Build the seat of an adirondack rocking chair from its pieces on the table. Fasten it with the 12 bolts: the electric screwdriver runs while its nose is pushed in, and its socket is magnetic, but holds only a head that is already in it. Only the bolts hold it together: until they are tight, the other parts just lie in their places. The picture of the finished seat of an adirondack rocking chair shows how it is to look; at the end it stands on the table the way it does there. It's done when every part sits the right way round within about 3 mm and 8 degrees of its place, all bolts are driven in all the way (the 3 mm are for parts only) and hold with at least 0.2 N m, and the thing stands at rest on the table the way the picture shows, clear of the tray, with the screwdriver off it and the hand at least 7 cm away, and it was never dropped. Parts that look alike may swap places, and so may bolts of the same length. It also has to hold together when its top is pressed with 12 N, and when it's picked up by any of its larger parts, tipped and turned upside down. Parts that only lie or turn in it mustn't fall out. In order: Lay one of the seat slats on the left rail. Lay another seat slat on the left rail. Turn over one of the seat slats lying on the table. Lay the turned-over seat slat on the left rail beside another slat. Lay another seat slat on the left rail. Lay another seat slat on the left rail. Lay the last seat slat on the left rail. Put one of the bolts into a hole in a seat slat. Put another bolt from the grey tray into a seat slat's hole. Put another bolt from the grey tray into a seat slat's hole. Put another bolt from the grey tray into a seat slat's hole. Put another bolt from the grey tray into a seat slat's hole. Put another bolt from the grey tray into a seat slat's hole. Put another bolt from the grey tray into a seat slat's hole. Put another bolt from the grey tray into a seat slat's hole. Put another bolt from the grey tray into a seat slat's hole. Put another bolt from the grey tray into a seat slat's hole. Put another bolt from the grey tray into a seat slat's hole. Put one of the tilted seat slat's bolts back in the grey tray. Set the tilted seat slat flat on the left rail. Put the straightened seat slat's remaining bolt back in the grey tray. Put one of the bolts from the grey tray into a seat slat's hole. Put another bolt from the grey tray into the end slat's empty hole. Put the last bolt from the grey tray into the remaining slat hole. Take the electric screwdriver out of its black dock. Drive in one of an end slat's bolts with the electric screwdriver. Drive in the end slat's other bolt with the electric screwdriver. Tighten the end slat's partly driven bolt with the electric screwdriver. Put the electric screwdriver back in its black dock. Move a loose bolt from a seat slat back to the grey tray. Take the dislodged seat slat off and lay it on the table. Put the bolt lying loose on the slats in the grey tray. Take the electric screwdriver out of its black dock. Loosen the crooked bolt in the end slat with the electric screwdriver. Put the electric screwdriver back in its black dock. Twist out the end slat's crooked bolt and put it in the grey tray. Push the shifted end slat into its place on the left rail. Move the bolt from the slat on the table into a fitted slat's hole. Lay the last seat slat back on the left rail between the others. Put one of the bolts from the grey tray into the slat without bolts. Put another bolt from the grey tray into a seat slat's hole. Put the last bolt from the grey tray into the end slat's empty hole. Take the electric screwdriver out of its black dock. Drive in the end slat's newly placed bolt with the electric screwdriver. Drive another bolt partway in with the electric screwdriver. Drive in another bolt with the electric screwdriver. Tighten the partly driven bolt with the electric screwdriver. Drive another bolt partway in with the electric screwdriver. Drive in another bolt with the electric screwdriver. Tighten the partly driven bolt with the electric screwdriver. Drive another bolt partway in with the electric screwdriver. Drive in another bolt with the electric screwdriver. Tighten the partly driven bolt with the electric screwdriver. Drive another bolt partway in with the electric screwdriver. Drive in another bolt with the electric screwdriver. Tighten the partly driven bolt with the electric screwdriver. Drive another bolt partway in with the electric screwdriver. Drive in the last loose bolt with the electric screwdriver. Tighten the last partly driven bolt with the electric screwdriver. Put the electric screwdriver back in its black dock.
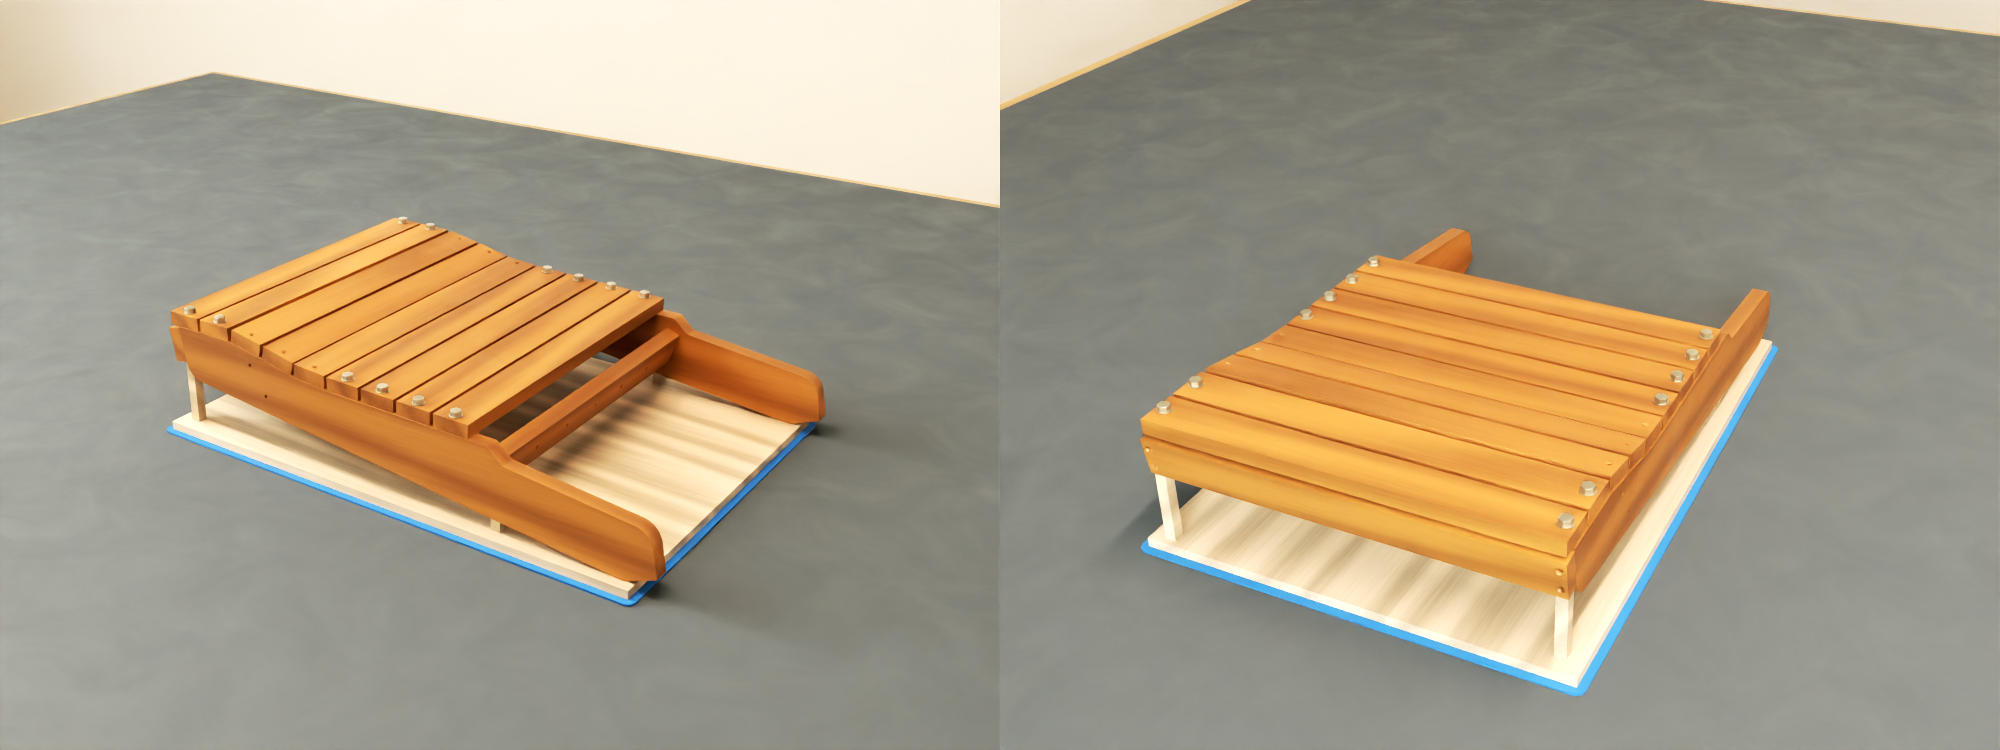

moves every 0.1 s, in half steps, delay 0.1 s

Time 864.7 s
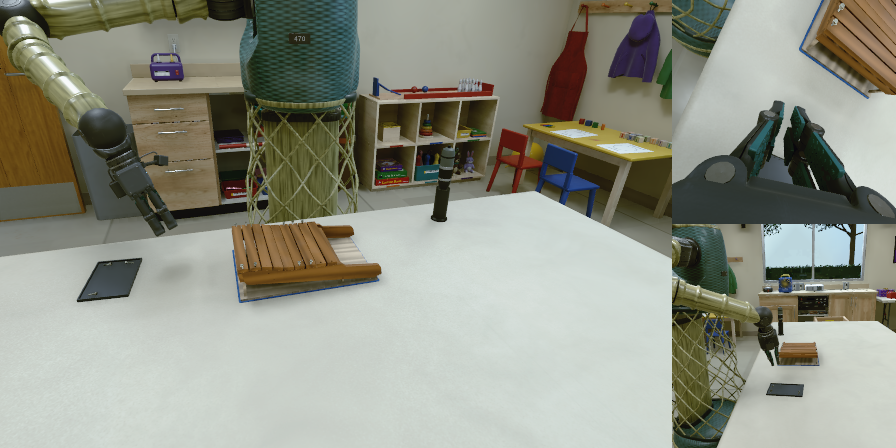C526 R400605464540592499539482410012e300503544

R426538473526528496500
R453542483514516499500
R480540493e506520496
R498526500
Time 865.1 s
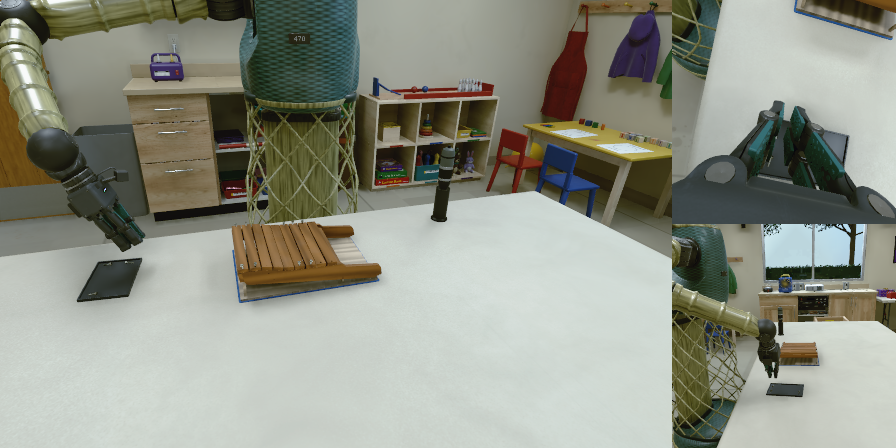C526 R384612458543590508518500402012e301504543

R502510502
hold
hold
hold
hold
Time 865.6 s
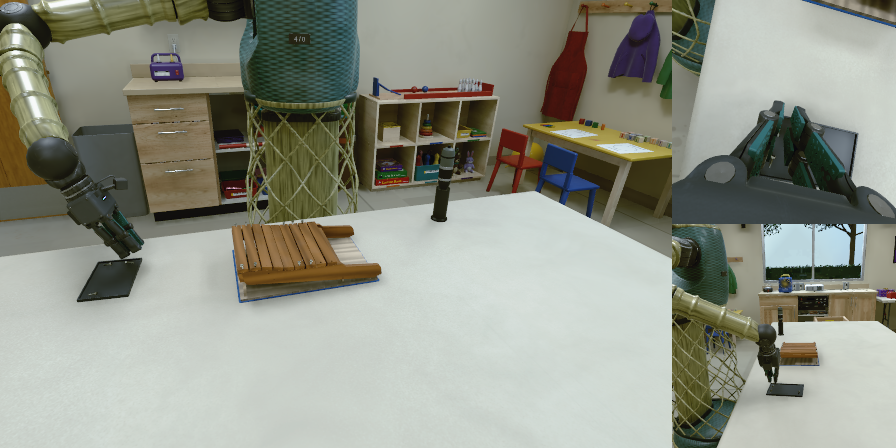C526 R383615458543590508518500402012e301506543

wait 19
R502500500500500498500
R500502500503500486500
R496504502506500476500
R492506500506500470500
